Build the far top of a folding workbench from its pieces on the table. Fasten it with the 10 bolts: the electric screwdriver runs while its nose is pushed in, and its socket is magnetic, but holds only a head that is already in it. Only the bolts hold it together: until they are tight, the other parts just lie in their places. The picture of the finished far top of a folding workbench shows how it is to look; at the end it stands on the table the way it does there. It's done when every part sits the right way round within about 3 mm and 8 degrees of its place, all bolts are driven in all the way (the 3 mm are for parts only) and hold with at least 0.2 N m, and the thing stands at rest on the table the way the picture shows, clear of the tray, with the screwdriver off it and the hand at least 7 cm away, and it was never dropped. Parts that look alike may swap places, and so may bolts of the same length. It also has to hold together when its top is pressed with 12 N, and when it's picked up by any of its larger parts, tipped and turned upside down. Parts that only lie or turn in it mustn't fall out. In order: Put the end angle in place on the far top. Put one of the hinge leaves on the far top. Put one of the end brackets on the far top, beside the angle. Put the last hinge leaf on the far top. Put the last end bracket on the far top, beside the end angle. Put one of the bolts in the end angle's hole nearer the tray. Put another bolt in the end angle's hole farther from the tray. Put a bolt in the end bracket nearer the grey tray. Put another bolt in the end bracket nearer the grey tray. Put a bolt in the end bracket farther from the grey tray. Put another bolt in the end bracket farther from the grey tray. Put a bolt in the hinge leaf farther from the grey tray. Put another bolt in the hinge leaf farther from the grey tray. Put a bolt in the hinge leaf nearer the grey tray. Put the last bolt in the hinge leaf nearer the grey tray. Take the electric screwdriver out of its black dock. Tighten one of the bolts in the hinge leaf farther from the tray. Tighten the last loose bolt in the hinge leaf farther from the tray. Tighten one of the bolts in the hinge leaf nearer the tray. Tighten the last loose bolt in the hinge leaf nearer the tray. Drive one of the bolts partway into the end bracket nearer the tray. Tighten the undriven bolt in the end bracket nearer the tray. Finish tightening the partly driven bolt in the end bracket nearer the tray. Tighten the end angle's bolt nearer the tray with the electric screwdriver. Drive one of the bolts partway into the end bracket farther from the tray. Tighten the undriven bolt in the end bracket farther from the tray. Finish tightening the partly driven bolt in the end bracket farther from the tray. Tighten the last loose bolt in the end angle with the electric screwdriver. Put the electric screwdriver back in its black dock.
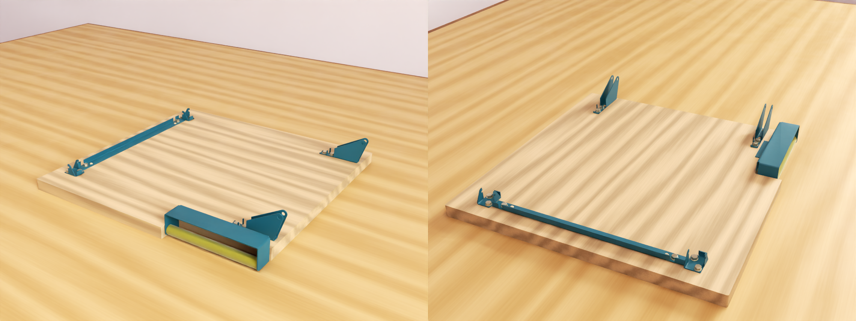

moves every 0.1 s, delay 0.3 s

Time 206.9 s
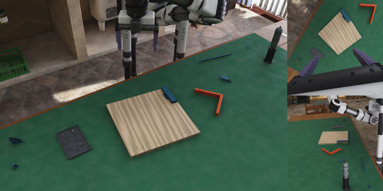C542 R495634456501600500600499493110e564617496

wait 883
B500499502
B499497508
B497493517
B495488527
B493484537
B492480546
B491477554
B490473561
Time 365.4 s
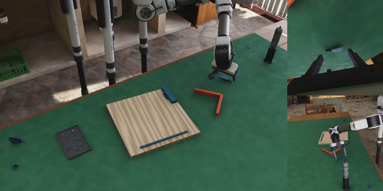C542 R603717524532584543421500561080e589634583

R501506501
R500504501
R500503501
hold
hold
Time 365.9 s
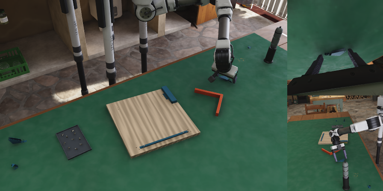C542 R604721525532584543420500560080e590637583

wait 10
R500500500500500500497
hold
hold
hold
R500500500500500500497
hold
R500500500500500500497
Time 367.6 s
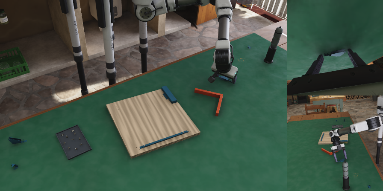C542 R604722526532584543420500560077e590637584

hold
R500500500500500500497
hold
R500500500500500500497
hold
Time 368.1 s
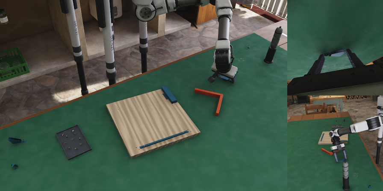C542 R604722526532584543420500560071e590637584

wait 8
R500499500
R500497500
R500494500499500501500
R500491500497500502500
R499491500494500505500
R499492501489499509500
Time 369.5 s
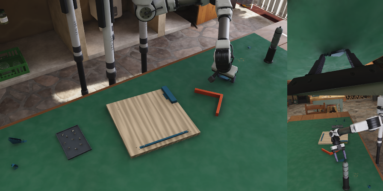C542 R604721526532585543420500560067e590637584

R499495501484499514500
R499498501479499518500e496519551
R499500501476500521500
R499501501474500522500
R499499501474499523500
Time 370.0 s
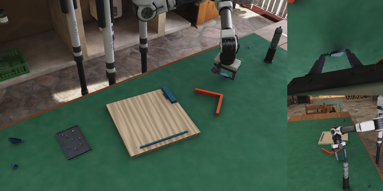C542 R603718526518595527420498560067e589637594

R498499501474499523500
R498498501474499522500
R498497502474499522500
R499495502474499522500
R499495502474500522500
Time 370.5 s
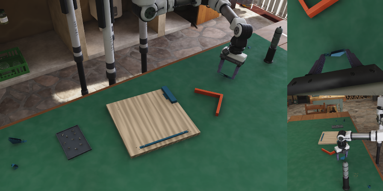C542 R602717526479596483421493561067e585654619

R500496502476500520500
R500500502480500517500
R500504501486499513500
R499508501491500508500
R499509500496500504500
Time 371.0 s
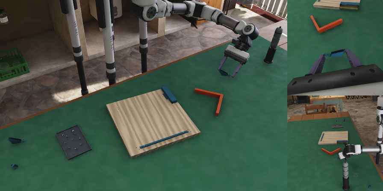C542 R602715527448566446423492563067e577679630

R500509500499500502500
R500507500
R500504500500500500500
R500502500
hold
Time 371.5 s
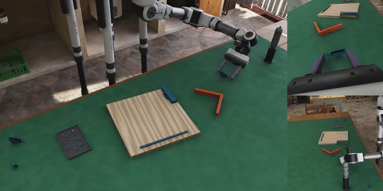C542 R602719527442553439424490564067e573689629

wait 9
R500500500500500500511
hold
hold
hold
hold
hold
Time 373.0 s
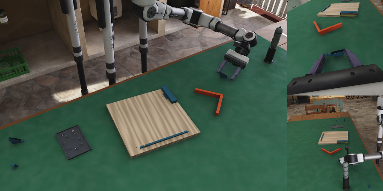C542 R602720527442553439424491564069e573689629

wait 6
R500498500
R500495500
R500490500
R500485500
R500483500
R500483500
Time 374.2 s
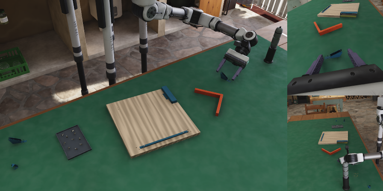C542 R602718527442553439424491564078e573689629

R500486500
R500490500
R500494500
hold
hold
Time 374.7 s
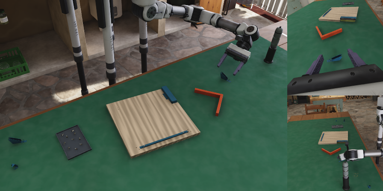C542 R602711528442553439424491564078e574686630

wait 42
R499499500500500500460
R498495499500501499460
R498492498499502496460
R497491498499505490460
R497493499499509485465
R498495499499513479500
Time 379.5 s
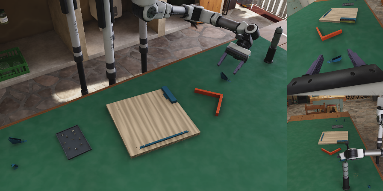C542 R601709527442553439424491564071e575685630

R499499500498516475500
R500501501499519473500
R501502502500521474500
R501503501501523474500
R500503502502524475500
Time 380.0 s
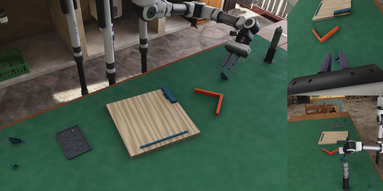C542 R600706527449568447437513577022e576679630

R500503501503525476500
R501502502504526478500
R501502502505527479500
R502502502507527480500
R502502502508527481500
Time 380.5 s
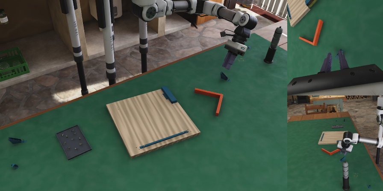C542 R601707528467588465483531594022e580671627

R501502502509527483500
R500503501509527486500
R500506500509524488500
R499509500507518491500
R498510499505512494500
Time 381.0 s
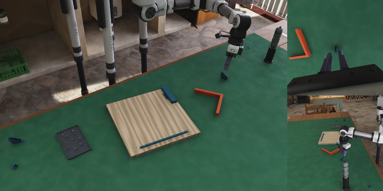C542 R602708529488598487538516591022e584662622

R498509499503506497500
R498507499
hold
R500501499500500500500
hold
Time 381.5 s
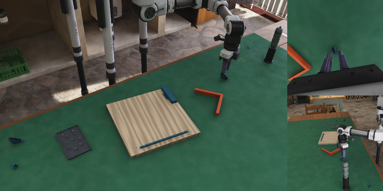C542 R601712528500600500564500577022e586658617

hold
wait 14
R499502500
R499504500
R499507500
R499510499500501500500
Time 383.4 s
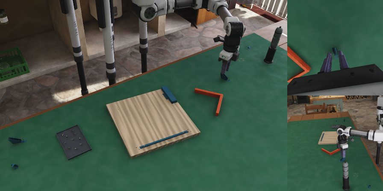C542 R601713528500600501564499577022e586658617

R499511499
R499511500
R500508500
R500506500
hold
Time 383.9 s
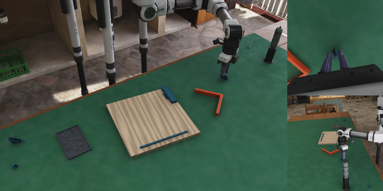C542 R600717528500600501564499576022e586660617

hold
hold
hold
hold
hold
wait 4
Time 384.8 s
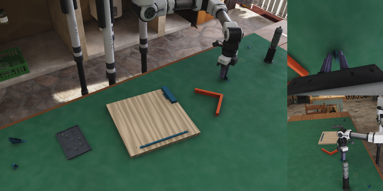C542 R600720528500600501565499576022e586661617

hold
hold
R500500500500500500496
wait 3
R500500500500500500496
hold
R500500500500500500496
hold
R500500500500500500497
hold
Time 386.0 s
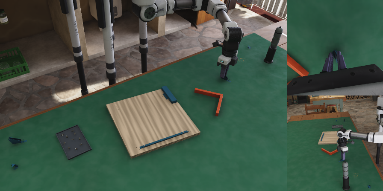C542 R600720528500600501565499576014e586661617

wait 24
R500498500
R499495500
R496489499
R492483497
R485479494500501500500
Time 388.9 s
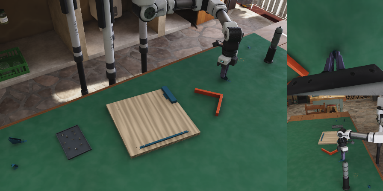C542 R600719528500600501564499576009e586661617

R479479492500502500500
R474483490500503500500
R470489489500504500500
R466495488500505500500
R465498487500506500500
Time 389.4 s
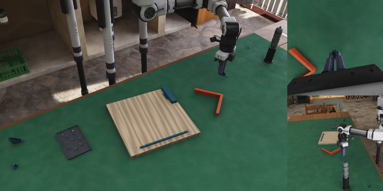C542 R595711526501600501565499576009e586657615

R465499487500506501500
R465499487500506501500
R466500487500506500500
R466500487500506500500
R466500487500505500500
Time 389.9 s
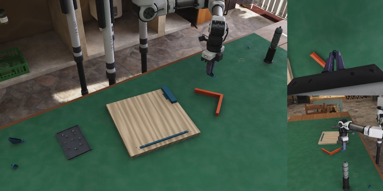C542 R578708520501600501572499569009e589654609

R466499487500505501500e505502475
R466500487500506501500
R465500487500506500500
R465501488500506500500
R466499488500506500500
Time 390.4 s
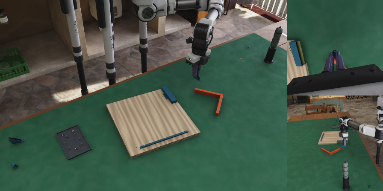C542 R561708513501600501578499562009e591654598

R466499488500506501500
R465498487500506501500
R465499487499506500500
R465499487499505500500
R465499487500505500500
